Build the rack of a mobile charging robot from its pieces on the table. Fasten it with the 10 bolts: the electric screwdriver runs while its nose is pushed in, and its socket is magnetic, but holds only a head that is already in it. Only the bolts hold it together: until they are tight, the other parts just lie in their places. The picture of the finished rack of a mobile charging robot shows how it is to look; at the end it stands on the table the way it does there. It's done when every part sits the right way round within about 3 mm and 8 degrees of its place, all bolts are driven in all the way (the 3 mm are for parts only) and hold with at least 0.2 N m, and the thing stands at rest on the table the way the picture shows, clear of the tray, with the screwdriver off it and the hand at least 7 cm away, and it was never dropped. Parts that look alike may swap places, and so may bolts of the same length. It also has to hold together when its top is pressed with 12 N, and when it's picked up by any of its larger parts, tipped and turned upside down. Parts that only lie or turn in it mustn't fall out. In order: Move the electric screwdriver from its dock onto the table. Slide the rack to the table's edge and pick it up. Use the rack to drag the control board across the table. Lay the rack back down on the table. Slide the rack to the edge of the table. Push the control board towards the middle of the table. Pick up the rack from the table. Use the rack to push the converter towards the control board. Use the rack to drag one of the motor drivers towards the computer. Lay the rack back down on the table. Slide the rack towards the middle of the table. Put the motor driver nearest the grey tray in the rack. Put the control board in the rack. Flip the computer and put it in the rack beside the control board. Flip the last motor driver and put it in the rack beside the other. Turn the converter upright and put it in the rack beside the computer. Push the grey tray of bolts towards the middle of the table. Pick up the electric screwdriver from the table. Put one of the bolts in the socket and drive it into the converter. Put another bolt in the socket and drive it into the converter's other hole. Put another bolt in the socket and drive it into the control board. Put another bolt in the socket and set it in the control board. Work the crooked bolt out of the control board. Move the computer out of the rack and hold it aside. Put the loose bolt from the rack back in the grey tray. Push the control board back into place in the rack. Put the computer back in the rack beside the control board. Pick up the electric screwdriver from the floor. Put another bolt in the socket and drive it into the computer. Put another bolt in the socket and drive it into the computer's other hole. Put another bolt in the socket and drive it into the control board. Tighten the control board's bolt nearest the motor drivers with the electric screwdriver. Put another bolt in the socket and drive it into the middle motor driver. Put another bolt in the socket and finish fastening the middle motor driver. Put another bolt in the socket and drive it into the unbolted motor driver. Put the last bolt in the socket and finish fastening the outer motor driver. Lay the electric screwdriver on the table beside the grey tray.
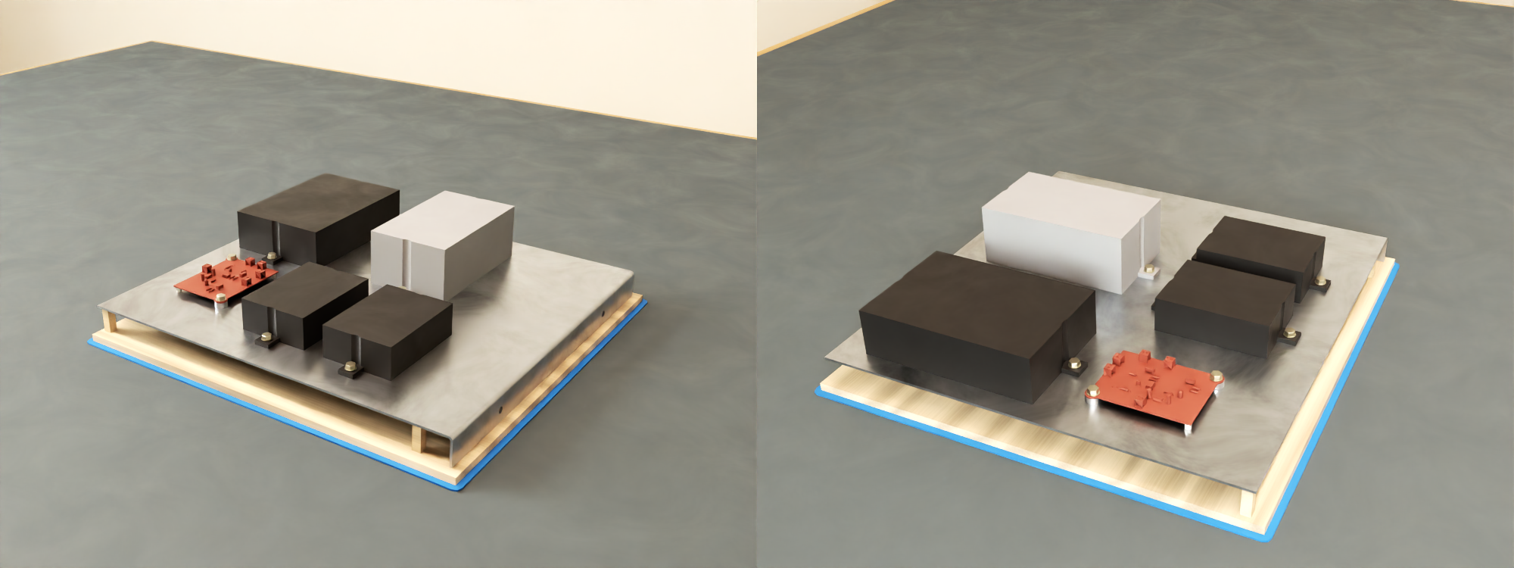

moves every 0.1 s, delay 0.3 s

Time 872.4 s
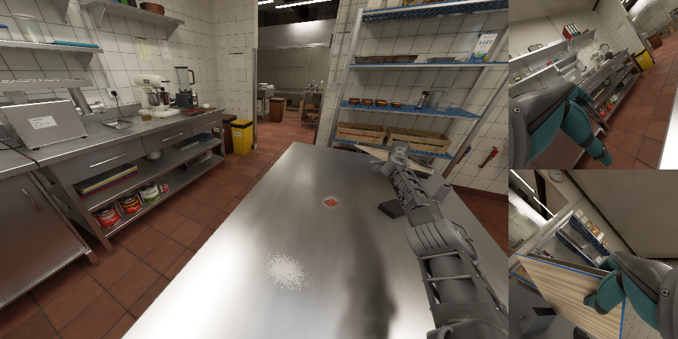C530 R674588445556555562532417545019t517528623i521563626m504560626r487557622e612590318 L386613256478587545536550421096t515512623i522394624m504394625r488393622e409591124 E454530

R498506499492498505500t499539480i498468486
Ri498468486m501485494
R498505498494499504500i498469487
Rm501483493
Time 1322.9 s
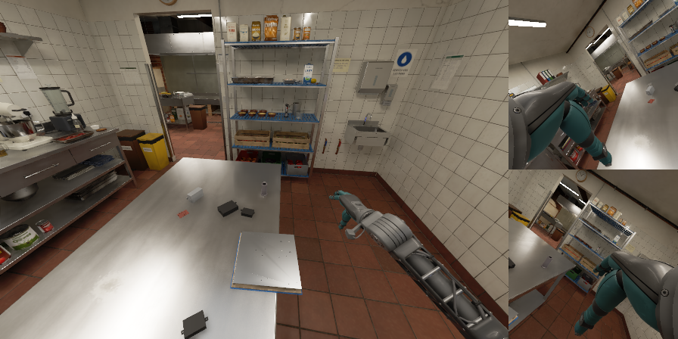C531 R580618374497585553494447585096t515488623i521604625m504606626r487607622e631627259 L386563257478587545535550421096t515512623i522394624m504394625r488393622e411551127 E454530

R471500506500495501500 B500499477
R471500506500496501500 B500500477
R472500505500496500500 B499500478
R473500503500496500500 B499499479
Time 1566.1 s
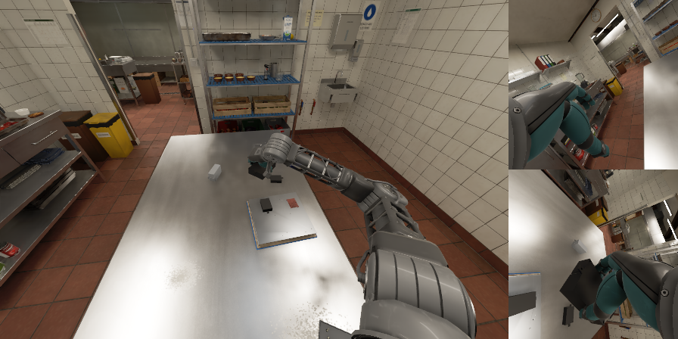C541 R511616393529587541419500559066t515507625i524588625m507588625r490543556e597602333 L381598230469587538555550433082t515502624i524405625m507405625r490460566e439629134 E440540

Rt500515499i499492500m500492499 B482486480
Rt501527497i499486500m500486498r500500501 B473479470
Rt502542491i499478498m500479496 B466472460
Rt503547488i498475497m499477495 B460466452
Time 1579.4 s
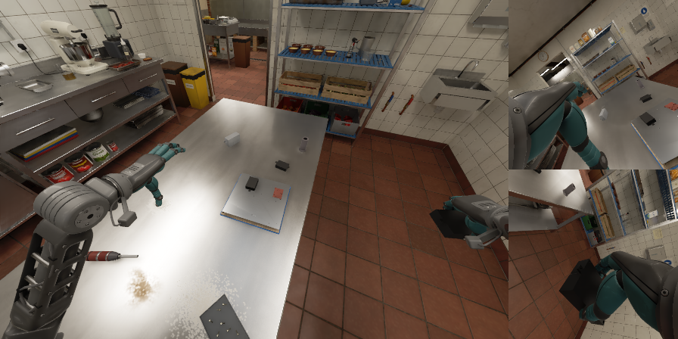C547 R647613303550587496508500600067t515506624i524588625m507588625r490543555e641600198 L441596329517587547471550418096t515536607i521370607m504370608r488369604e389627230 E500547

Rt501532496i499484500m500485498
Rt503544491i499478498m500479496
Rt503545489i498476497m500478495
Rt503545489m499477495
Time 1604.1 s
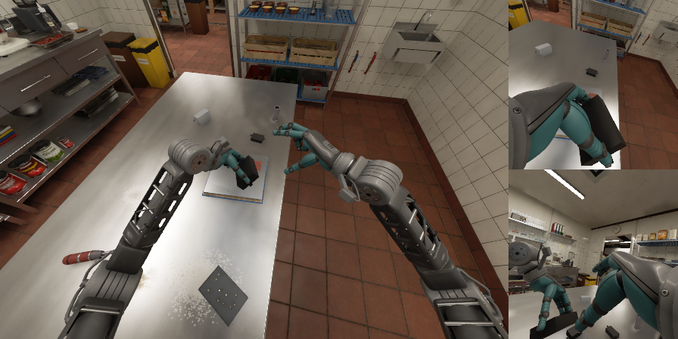C555 R523586326430564532473435571096t515491624i524603625m506603625r490540566e620621243 L494618334563576487516470406096t515513623i520394624m504396626r487395622e419616250 E489555

R512503510501503490500 L509521513507510515500
R512502511501503490500 L508522512507510515500
R512502511501503490500 L508521512507509515500
R512501511501504490500 L509521513507509515500
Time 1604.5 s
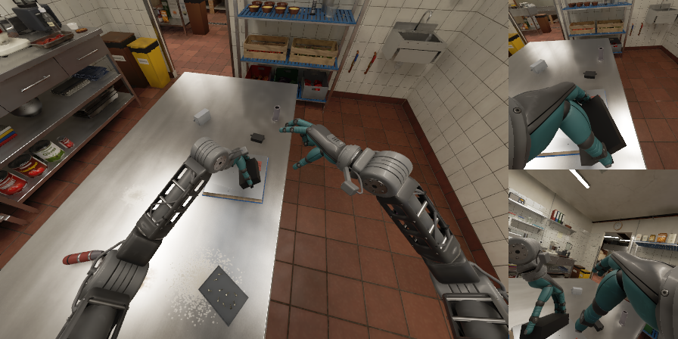C555 R528587331442573536468438572096t515491624i524603625m506603625r490540566e623616246 L497627339542590488508483402096t515513623i520394624m504396626r487395622e423612254 E489555

R512502511500504490500 L509522512507510516500
R512503511500503490500 L507522510507510516500
R512503510501503490500 L506523508506508513500
R511503509501503491500 L505525507504505509500
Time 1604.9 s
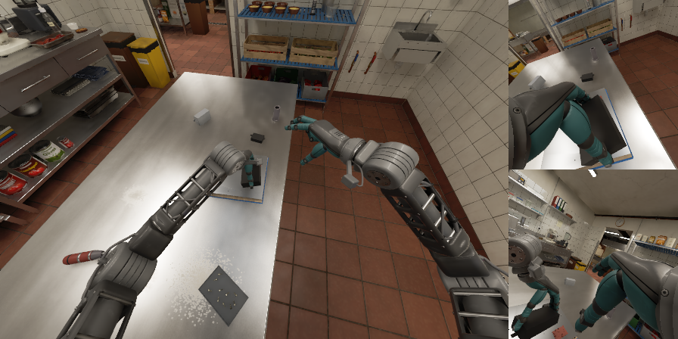C555 R534588336454580540463442573096t515491624i524603625m506603625r490540566e625611249 L500637344521598492496493400096t515513623i520394624m504396626r487395622e428609258 E489555

R509502508501503492500 L504527506502503505500
R507501507501502494500 L502529504
R505501505500501496500 L501528502
R504501503500501497500 L501525500t500452503
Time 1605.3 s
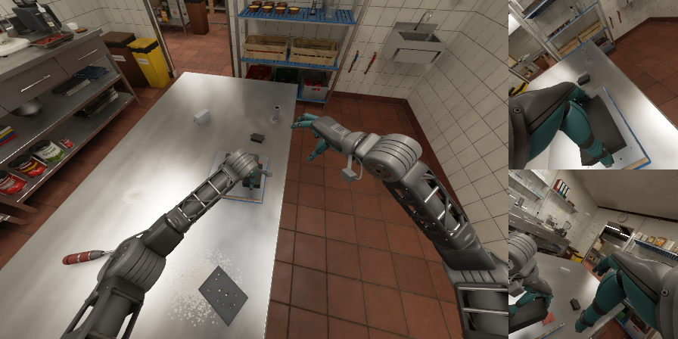C555 R539590340468585542458447574096t515491624i524603625m506603625r490540566e626607252 L502647348502600499486499401096t515513623i520394624m504396626r487395622e434608259 E489555

L501516500
L500507500
Lr501507501
Lm501517501
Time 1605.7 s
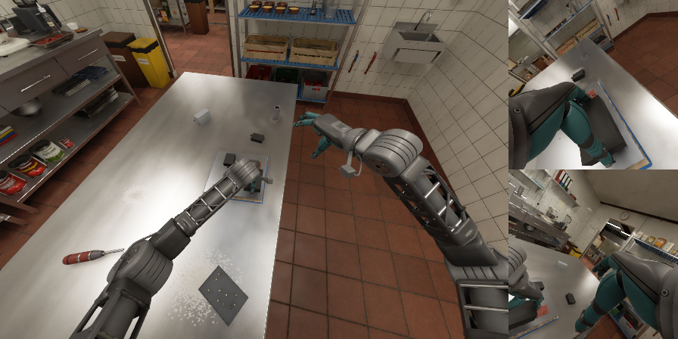C555 R542590342474587543457450575096t515491624i524603625m506603625r490540566e626606253 L502659349500600499485499401096t515513623i520394624m504396626r487396622e437611258 E489555

Lt499451503
Li500527505
hold
hold
Lm500516501r500507501
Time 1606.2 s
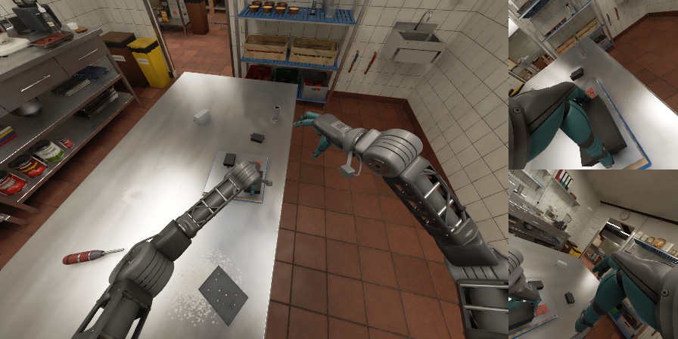C555 R542590342475587543456450575096t515491624i524603625m506603625r490540566e626605253 L502661349500600500485500401096t515514622i521395624m504396626r488396622e437612257 E489555

hold
Lt500450503
Lr501508501
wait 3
Lt501450503
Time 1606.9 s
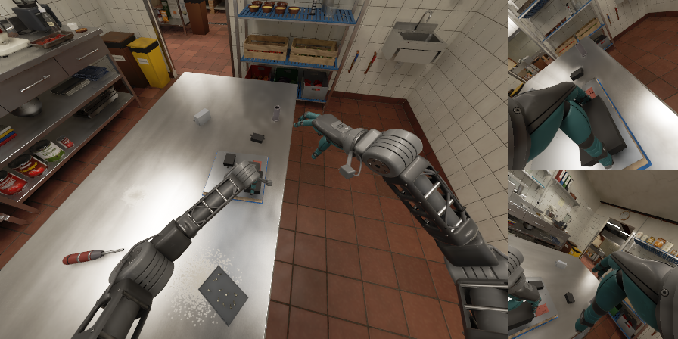C555 R542590342475587543456450575096t515491624i524603625m506603625r490540566e626605253 L502661349500600500485500401096t515514622i521395624m504397626r488396622e437612257 E489555

hold
Li499527505
hold
hold
Lr500508502
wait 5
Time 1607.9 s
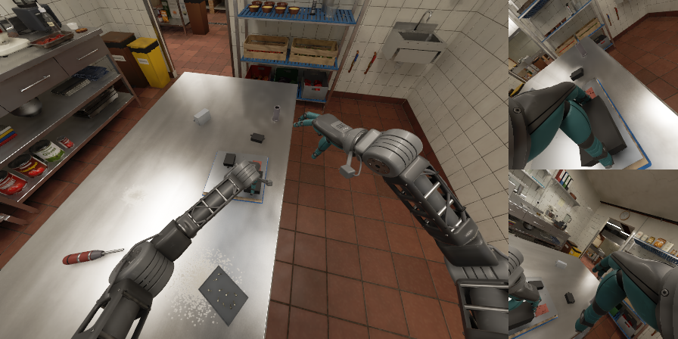C555 R542590342475587543456450575096t515491624i524603625m506603625r490540566e626605253 L502661349500600500485500401096t515514622i521395624m504397626r487396622e437612257 E489555

hold
hold
hold
hold
hold
hold
hold
hold
hold
hold
hold
hold
hold
hold
hold
Li499526505
hold
hold
hold
hold
hold
Lm501516501
hold
hold
hold
hold
hold
hold
hold
hold
hold
hold
hold
Lt500449503
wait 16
Lm501516500
hold
hold
hold
hold
hold
hold
hold
hold
hold
hold
L500500501501500499500
L499503502501499498500
L498505501501499498500
L499504501m501515500
hold
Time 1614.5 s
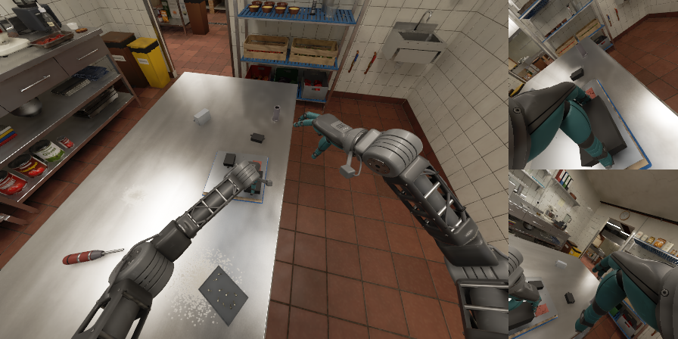C555 R542590342475587543456450575096t515491624i524603625m506603625r490540566e626605253 L502661349501600500485500401096t515514622i520395624m504397626r487397622e437612257 E489555

hold
Li499525505
hold
hold
hold
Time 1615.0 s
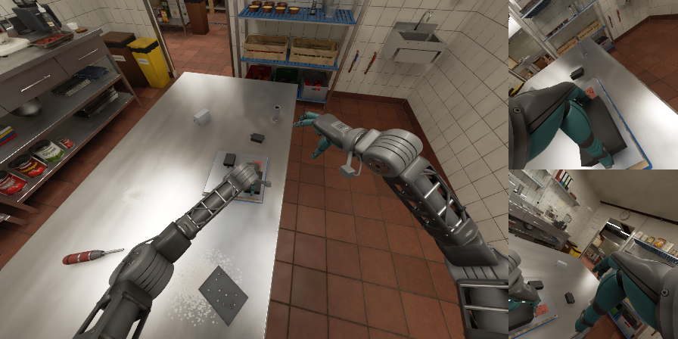C555 R542590342475587543456450575096t515491624i524603625m506603625r490540566e626605253 L502663350502600501486501401096t515514622i520394624m504397626r487396622e437613257 E489555

hold
hold
L500501500
L500503500
L500504500
L500505500
L500506500t500448503
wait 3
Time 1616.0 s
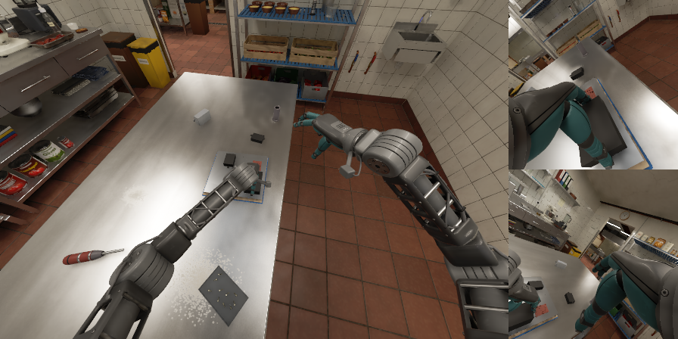C555 R542590342475587543456450575096t515491624i524603625m506603625r490540566e626606253 L502663350502600501486501401096t515515622i520395624m504397626r487397622e437613257 E489555

hold
hold
Le505509494
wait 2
Li500524505
hold
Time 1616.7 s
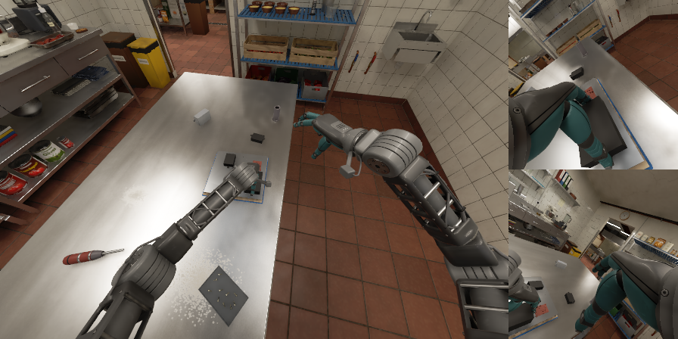C555 R542590342475587543456450575096t515491624i524603625m506603625r490540566e627606253 L502663350503600501486501401096t515515622i520395624m504397626r487397622e438614256 E489555

Lr501507501
hold
hold
hold
hold
Lt501447503
hold
hold
hold
Li499523505
hold
hold
hold
hold
Lt501446503
hold
hold
hold
hold
hold
hold
hold
Lr500507501
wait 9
Lt502446502
hold
Li500522504
Lr501508501
Lt502446502
hold
hold
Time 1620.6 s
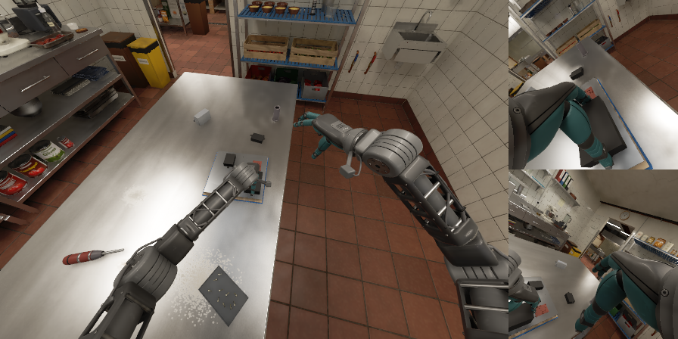C555 R542590342475587543456450575096t515491624i524603625m506603625r490540566e626605253 L502663350503600501485501401096t515515622i521395624m504397626r487397622e438615256 E489555

hold
Lt501445502
hold
hold
hold
hold
Lm500513500
hold
hold
Lt502445502
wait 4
L499506498
L499505497
L499505496i499522505
hold
L499506497m501514501
Lt501445502r500509502
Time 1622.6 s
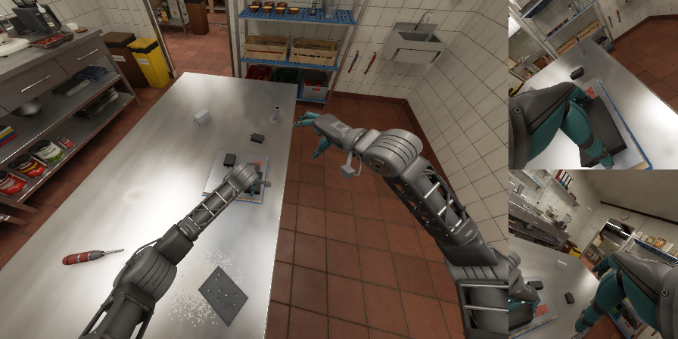C555 R542590342475587543456450575096t515491624i524603625m506603625r490540566e626606253 L502663350503600501485501401096t515515622i521395624m504397626r488397622e438615255 E489555

Lm501515501
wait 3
Lr501509502
Le507510493
hold
Lr500508502
hold
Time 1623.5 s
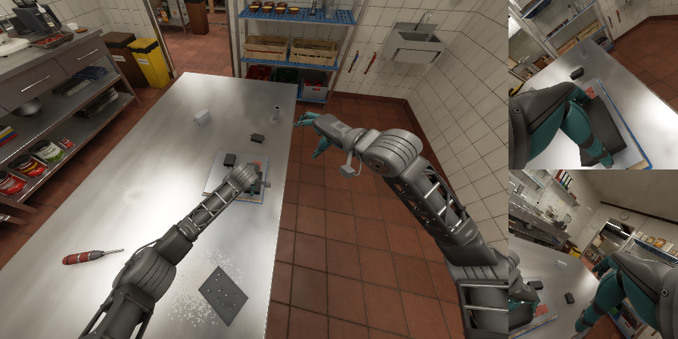C555 R542590342475587543456450575096t515491624i524603625m506603625r490540566e626606253 L502663350503600501485501401096t515514622i520394624m504397626r487397622e438615255 E489555

hold
hold
Lr501508501
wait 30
Lr500508502
hold
hold
hold
hold
hold
Lt500445502
Lt500445501
hold
hold
hold
hold
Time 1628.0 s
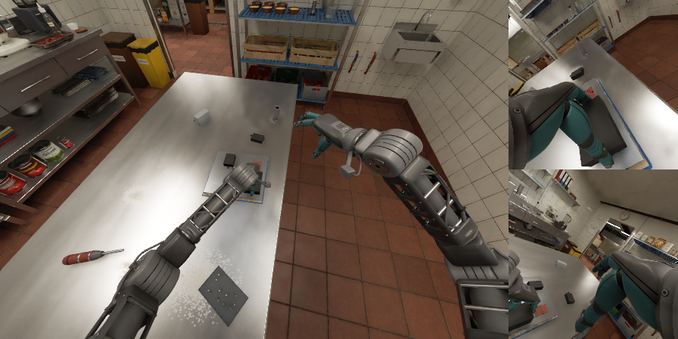C555 R542590342475587543456450575096t515491624i524603625m506603625r490540566e626606253 L502663350503600501485501401096t515514622i521393624m504396626r487396622e439617254 E489555

Li500523505
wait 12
L499506497500501500500
L499506496
hold
Lt500446501
hold
hold
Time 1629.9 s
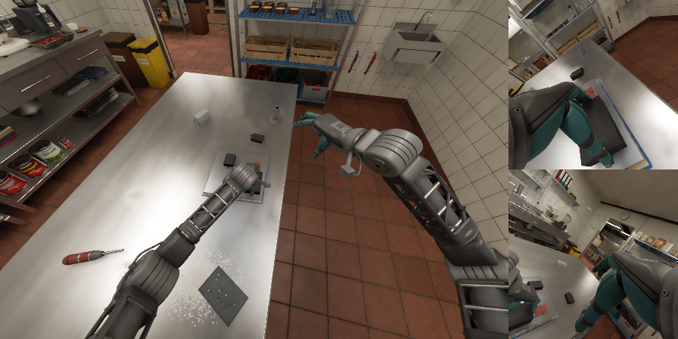C555 R542590342475587543456450575096t515491624i524603625m506603625r490540566e626606253 L502663349503600501485502401096t515513622i521393624m504396626r487396622e439618253 E489555

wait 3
Lr501508502
Le507509493
hold
Lr501507501
L499507496499501501500
hold
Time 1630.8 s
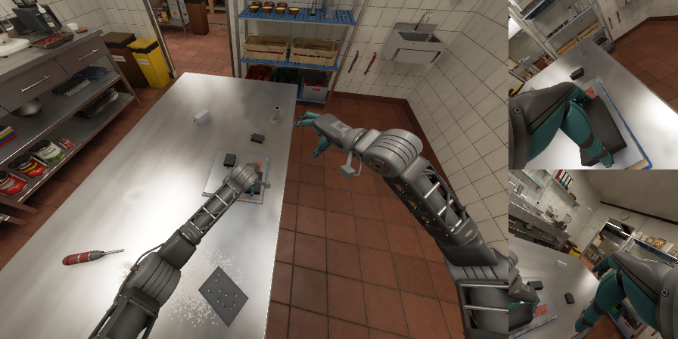C555 R542590342475587543456450575096t515491624i524603625m506603625r490540566e626606253 L502663349503600501485502401096t515513623i521393624m504396626r488396623e440619253 E489555

Lt499446501i500524505r501508502
hold
hold
hold
hold
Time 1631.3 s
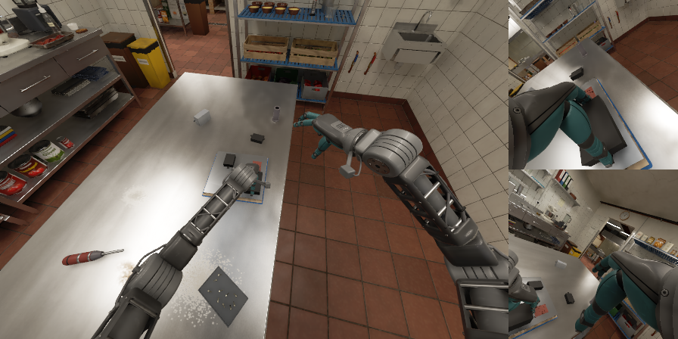C555 R542590342475587543456450575096t515491624i524603625m506603625r490540566e626606253 L502663349503600501485502401096t515513623i521393624m504396626r488396622e441620252 E489555

Lr501507501
hold
hold
Li500525505
Lr501508502
hold
hold
Lt498446501r500507501
hold
hold
hold
Lr501508502
hold
hold
Lr501507501
hold
hold
hold
Lr501508502
hold
hold
Lr501507501
hold
hold
hold
Lr500508502
Lm501516500
hold
Lr501507501
hold
Lt497446501
Lr501508502
hold
Li500526505
Lr501507501
hold
hold
hold
Lr500508502
hold
hold
Lr501507501
hold
hold
hold
Lr501508502
hold
Lt498447501
Lr500507501
hold
L499505496
L499502496r501508501
L499500496
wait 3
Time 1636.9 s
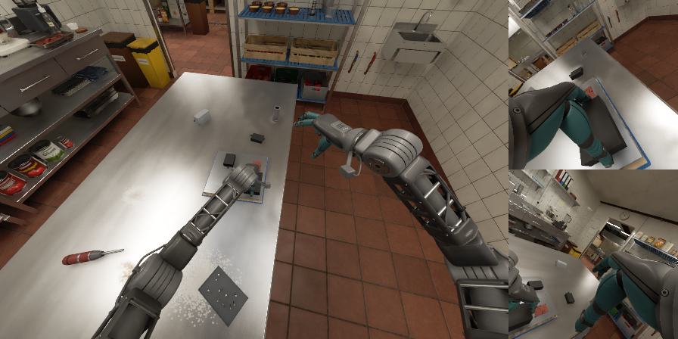C555 R542590342475587543456450575096t515491624i524603625m506603625r490540566e626605253 L502663349503600501485501401096t515513623i521393624m504396626r488396622e441620252 E489555

Lt499447501
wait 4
Lr500509502
hold
hold
Lr500508502
hold
Lt500447501i499526505
hold
hold
Lr501507501
hold
hold
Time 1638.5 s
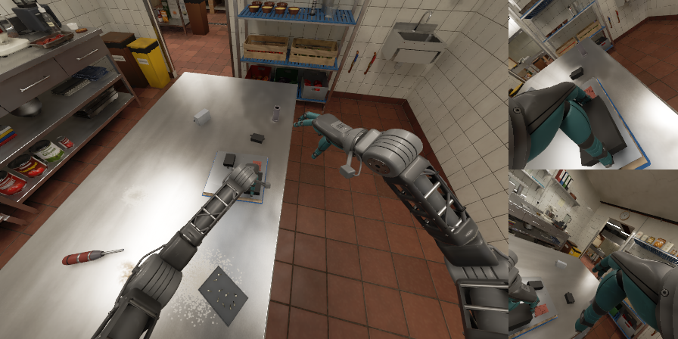C555 R542590342475587543456450575096t515491624i524603625m506603625r490540566e626606253 L502663349503600501485501401096t515513623i521394624m504396626r487396622e441620252 E489555

hold
Lr500508502
L500500499
Lt499447501
Lr501507501
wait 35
Li500527505
hold
hold
Lr500508502
hold
hold
L499499499r500507501
L499498500500500499500
hold
L500499500
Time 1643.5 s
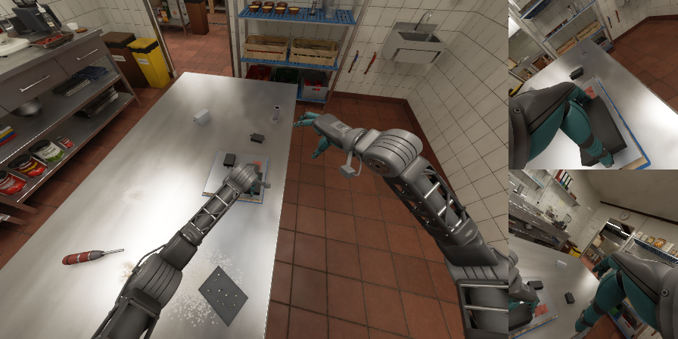C555 R542590342475587543456450575096t515491624i524603625m506603625r490540566e626605253 L502663349503600501485501401096t515513623i521394624m504396626r488396622e441619252 E489555

L501500500i499526505r500508501
Lt500447502
Lt501447502
L500500500
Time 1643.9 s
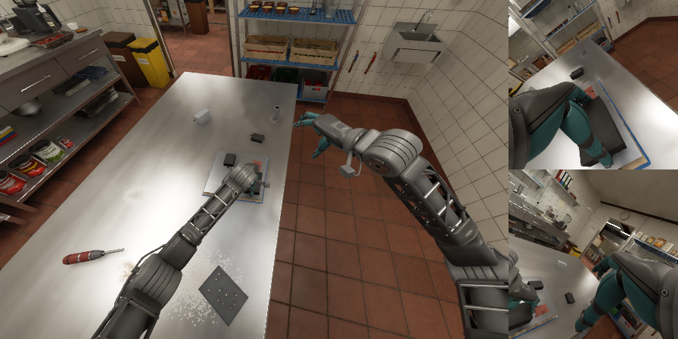C555 R542590342475587543456450575096t515491624i524603625m506603625r490540566e626605253 L502663349504600501485501401096t514514622i521394624m504396626r488396622e440620252 E489555

Li499525505m500515500
Lt502446502
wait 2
L500501500t503446502
L500503500
L500504500
L500505500
hold
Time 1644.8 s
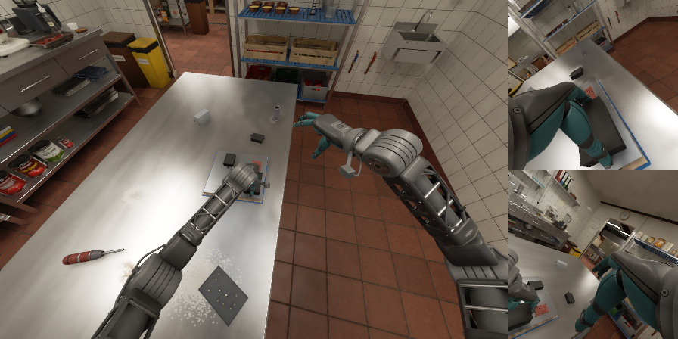C555 R542590342475587543456450575096t515491624i524603625m506603625r490540566e626605253 L502663349504600500485501401096t514514622i521395624m504397626r487396622e441620252 E489555

L500505499
hold
Lt504446502
hold
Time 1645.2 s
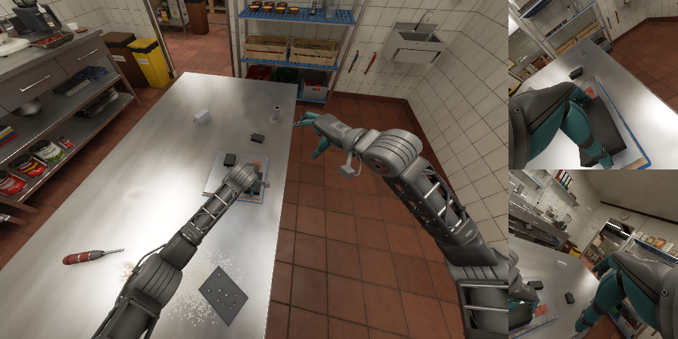C555 R542590342475587543456450575096t515491624i524603625m506603625r490540566e626606253 L502663349504600500484501401096t514514622i521395624m504397626r487396622e441619252 E489555

hold
Le507507495
hold
hold
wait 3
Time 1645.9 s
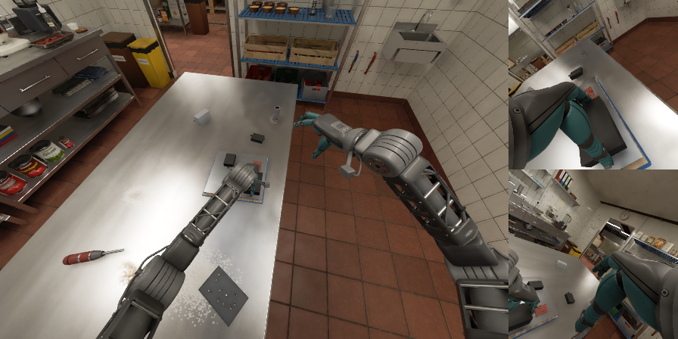C555 R542590342475587543456450575096t515491624i524603625m506603625r490540566e627606253 L502663349504600500484501401096t514514622i521395624m504397626r487397622e442621251 E489555

Lt504446502
hold
hold
hold
hold
hold
hold
hold
Li499524505
hold
hold
hold
hold
hold
hold
hold
Lt505445502
hold
hold
hold
hold
hold
hold
hold
hold
Lr500508502
Lt504445502
hold
Lr500507501
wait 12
Lr501507501
hold
hold
hold
hold
hold
Li499523505
hold
hold
hold
Lr500508501
hold
hold
L501505499
L501505500500498500500
L502505500500497501500
hold
Lt502446501i499525505r501508501
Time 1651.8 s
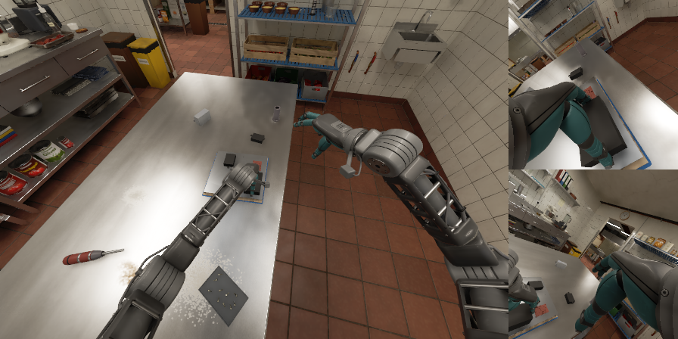C555 R542590342475587543456450575096t515491624i524603625m506603625r490540566e626606253 L502663349504600500484501401096t515515622i520395624m504397626r487397622e442621251 E489555

hold
hold
hold
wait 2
Lr500508501
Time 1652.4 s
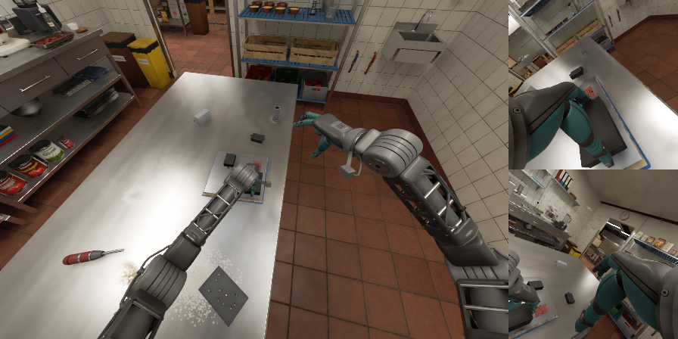C555 R542590342475587543456450575096t515491624i524603625m506603625r490540566e626606253 L502663349503600500486500401096t515512623i520395624m504399626r487399622e444620252 E489555

Lt503447501i500524505e507507494
hold
hold
hold
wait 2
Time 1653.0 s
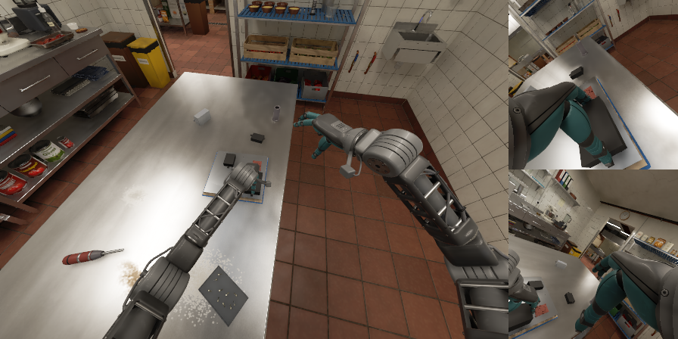C555 R542590342475587543456450575096t515491624i524603625m506603625r490540566e626605253 L502663349503600500486500401096t515512623i520395625m504399626r487399622e445622251 E489555

hold
hold
Lt502447501
hold
Lm500513500
hold
hold
hold
hold
hold
hold
hold
hold
hold
hold
Li500523504
hold
hold
Lr501508501
hold
hold
L500505499
hold
Lt502447501
hold
hold
hold
hold
hold
hold
hold
Lt501448501
hold
hold
hold
hold
hold
hold
Li500522504
hold
hold
Lr500509501
hold
Lm500513501
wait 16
Lt501469504i500513503m500508500r500505501
Lt500495501i500502500m500501500r500501500
Lt500502499i500498499m500498500r500498500
Lt500503499i500496499m500496500r500496500
Lt500506496i500488494m500489496r500488496
Lt500508495i501488493m500489495r500488495
